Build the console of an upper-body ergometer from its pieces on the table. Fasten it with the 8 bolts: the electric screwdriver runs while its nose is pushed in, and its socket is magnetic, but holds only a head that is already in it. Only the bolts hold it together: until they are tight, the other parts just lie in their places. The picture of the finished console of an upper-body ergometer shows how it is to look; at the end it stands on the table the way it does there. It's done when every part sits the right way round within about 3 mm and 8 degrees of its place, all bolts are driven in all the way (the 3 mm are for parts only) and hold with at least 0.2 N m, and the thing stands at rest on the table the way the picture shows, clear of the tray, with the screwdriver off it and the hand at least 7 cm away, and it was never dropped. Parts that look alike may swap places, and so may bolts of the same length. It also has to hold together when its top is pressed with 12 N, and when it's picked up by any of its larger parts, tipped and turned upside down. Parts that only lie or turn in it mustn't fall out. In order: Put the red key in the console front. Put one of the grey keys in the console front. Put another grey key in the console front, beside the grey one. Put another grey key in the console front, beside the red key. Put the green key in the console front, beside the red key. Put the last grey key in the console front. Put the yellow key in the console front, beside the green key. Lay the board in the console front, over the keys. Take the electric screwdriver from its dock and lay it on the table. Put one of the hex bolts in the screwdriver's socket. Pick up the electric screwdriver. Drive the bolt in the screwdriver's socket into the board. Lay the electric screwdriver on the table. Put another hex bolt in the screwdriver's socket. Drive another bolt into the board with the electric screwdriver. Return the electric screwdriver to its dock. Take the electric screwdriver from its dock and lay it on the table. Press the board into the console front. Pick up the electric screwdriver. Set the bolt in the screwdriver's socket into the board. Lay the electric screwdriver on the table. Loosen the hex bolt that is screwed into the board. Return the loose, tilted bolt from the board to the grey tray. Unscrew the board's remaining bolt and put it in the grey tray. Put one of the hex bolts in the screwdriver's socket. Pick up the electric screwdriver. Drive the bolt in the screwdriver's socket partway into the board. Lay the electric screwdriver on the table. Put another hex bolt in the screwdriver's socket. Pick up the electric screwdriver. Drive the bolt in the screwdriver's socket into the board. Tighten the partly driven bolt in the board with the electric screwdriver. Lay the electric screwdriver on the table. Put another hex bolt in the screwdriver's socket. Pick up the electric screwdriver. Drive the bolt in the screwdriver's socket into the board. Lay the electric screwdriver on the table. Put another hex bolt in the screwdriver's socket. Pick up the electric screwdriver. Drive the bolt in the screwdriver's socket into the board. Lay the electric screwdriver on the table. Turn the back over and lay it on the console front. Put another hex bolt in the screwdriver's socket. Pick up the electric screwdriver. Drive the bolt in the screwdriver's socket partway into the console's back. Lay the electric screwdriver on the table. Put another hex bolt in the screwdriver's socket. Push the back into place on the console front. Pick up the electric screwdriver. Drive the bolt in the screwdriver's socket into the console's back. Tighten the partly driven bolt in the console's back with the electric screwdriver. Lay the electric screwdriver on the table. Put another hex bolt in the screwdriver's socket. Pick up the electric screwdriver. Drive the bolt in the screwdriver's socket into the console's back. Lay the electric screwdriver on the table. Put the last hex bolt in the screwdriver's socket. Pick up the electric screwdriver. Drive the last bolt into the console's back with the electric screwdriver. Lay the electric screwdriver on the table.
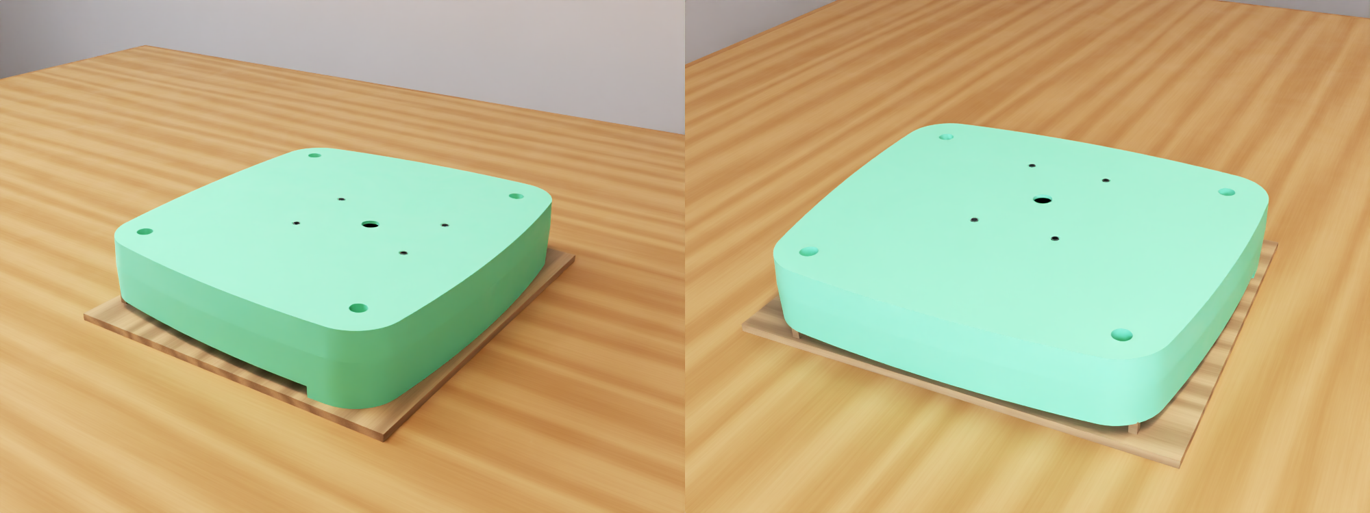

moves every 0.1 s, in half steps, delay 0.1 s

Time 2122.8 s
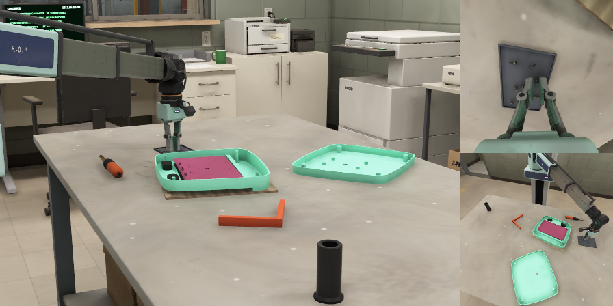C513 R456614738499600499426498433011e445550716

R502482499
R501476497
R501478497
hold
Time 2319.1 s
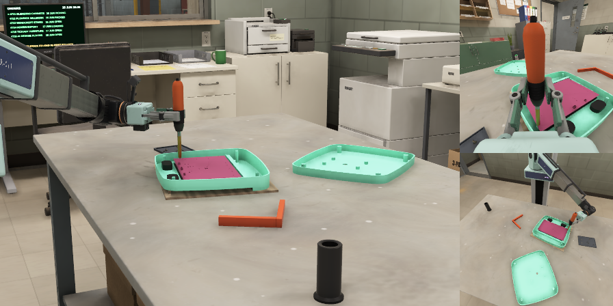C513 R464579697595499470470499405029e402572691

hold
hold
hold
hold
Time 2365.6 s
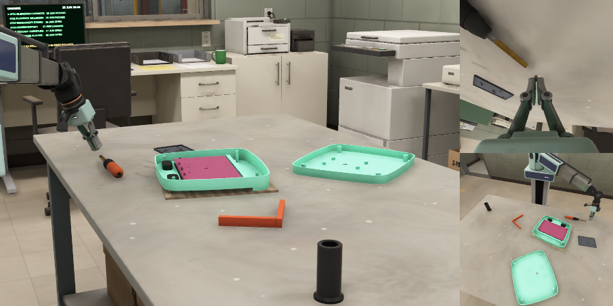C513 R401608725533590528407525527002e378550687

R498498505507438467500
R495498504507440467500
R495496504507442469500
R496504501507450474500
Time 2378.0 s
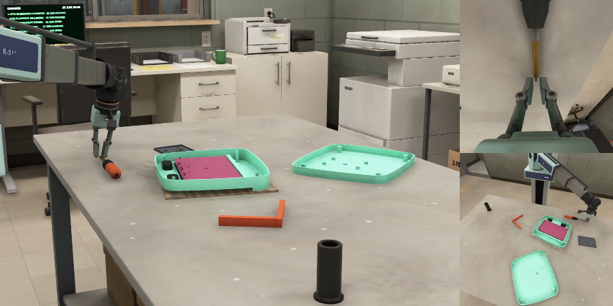C513 R404613720478597512410485458010e409550690

R500490500
R499472503500500500510
R506462489499500498500
R515466466495500493510
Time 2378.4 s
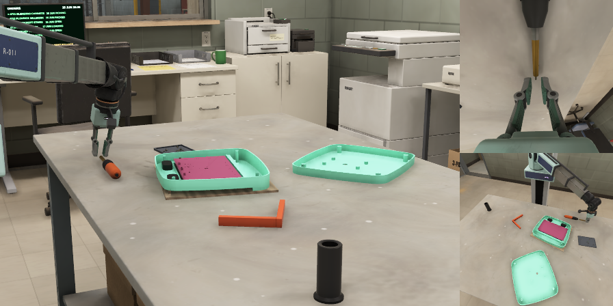C513 R404611720478597512410485458022e409549690

R527478432490502487500
R535488403488502481509
R540494383485502478500
R543496380485502478500
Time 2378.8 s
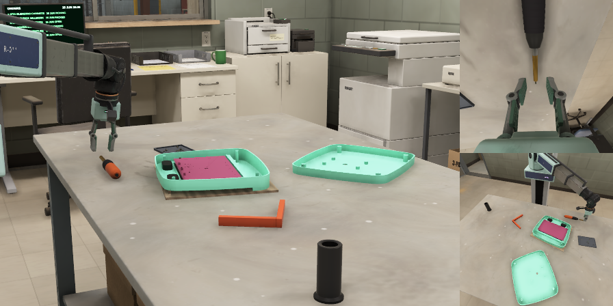C513 R407607713483598509410488459038e409544683

R539496397486502480504
R531498419490502485500
R519500450492502490500
R509500475496500495500
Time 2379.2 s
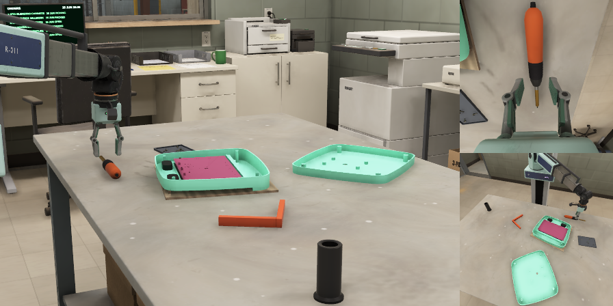C513 R415606694495600501408496461048e408543669

hold
hold
hold
hold
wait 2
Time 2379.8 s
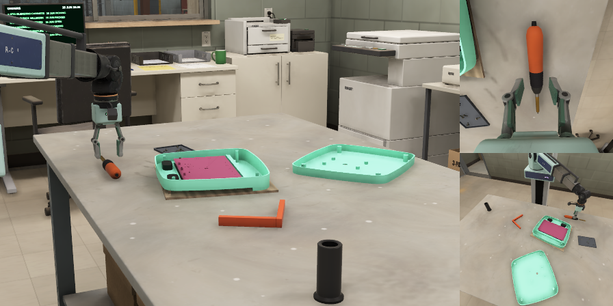C513 R416606689498600499408498461048e408542667

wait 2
R500502500
R501512502
R501524502499500498500
R499536503
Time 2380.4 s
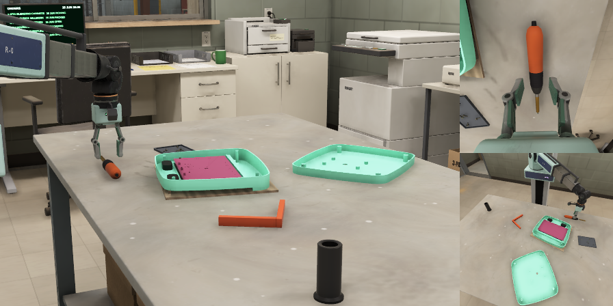C513 R416607689498600499408498461048e408543667

R498542501
R498540501
R500532500
R500520500
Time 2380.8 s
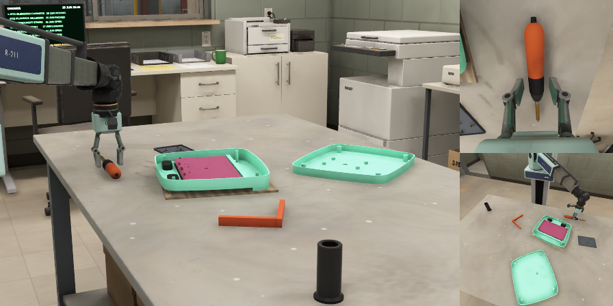C513 R416613689499600498408499461048e408548668

hold
hold
R500500500500502500460
R500500500500502500460
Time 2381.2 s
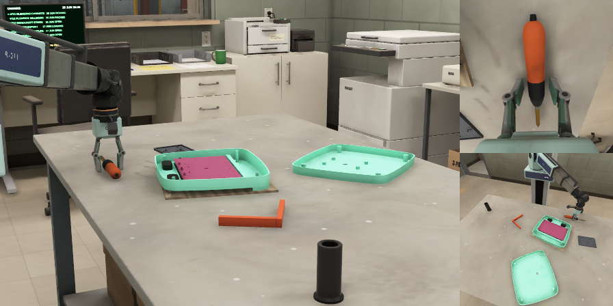C513 R416616689499600498408499461048e408551668

R500500500500500500460
R500500500500500500470
R500500500
hold
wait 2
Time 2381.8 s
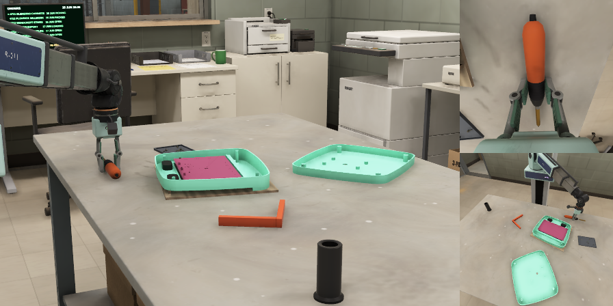C513 R416616689499600498408499462030e408551668

hold
hold
hold
hold
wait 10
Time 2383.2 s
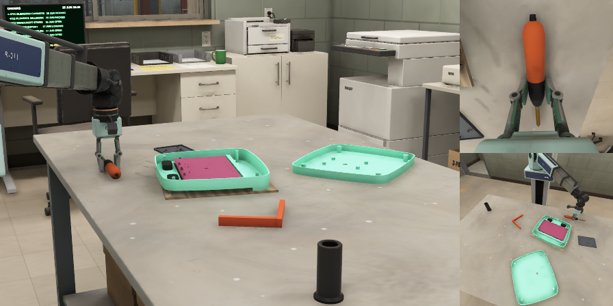C513 R416616689499600498408499462030e408551668

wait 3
R500488500
R500470500
R500442500
R500414500
R502394499
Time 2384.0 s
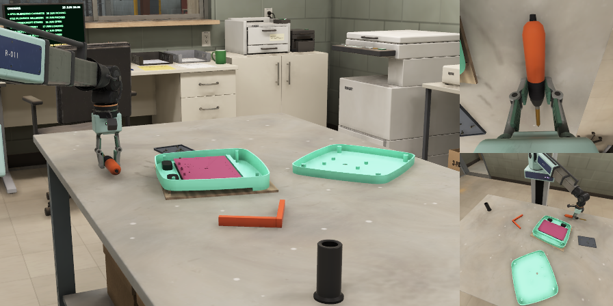C513 R416611689499600498408499462030e408547668

R502378499
R506376498497500499500
R509378496497498497500
R518394486490496491500
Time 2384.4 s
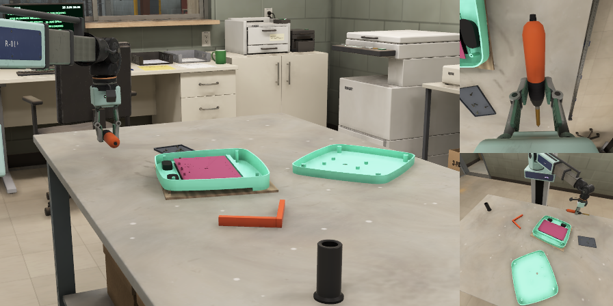C513 R417592689499600498408499462030e408530667

R528410474483492485500
R542434460474488478500
R556454450467484470500
R568472439460482464500
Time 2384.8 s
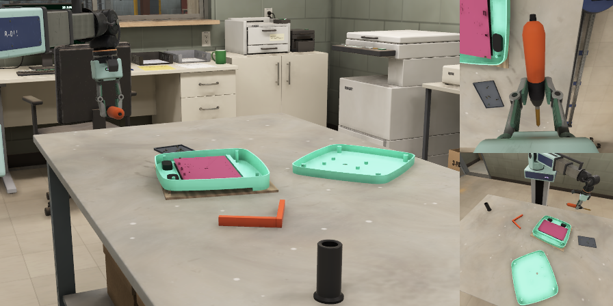C513 R421575685507599490410502457030e408517668

R577484429454480458500
R582490423450478455500
R585494422448476454500
R585494422448476454500
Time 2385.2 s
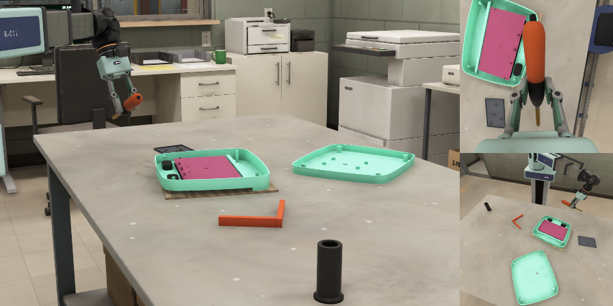C513 R435571673532589468417510445030e407518669

R585494422450476453500
R585494422450476453500
R585494422450476453500
R586494423448476454500
